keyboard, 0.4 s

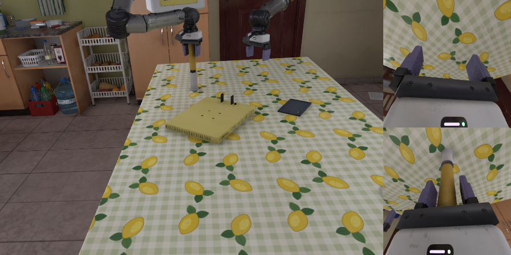R -20 382 1500, 0 100 0, -92 0 40, 50. L 295 407 1474, 0 100 0, -57 0 82, 94. Base. Camera 571, -3 47 88, 100 6 0

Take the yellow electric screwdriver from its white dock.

R> f1 x40
